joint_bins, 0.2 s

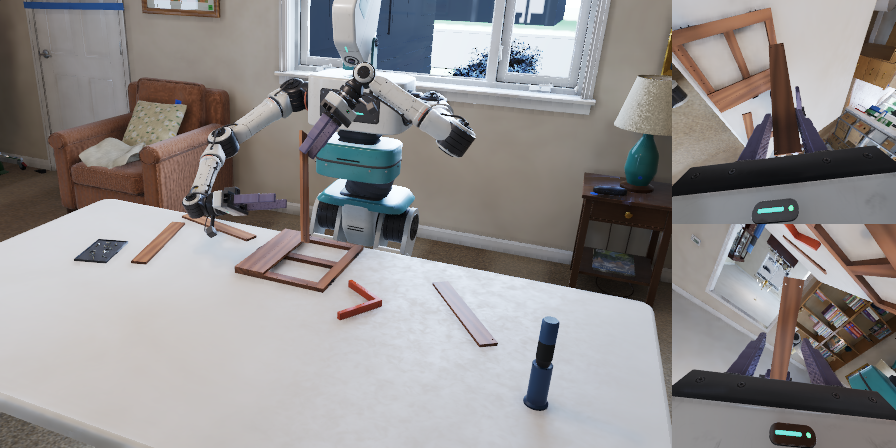R joints 61 29 -83 48 0 83 36, 533 -49 195, -12 98 18, -87 -2 -50, 66. L joints 85 31 -57 120 -104 89 167, 453 7 327, 44 -44 -78, 87 -1 49, 44. Torso joints 333. Base. Camera 1922 715 767, -86 -36 -37, -40 92 3

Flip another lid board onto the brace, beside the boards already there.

128 128 128 128 128 128 128 131 128 122 128 126 125 124 131 61 128 128 128 128
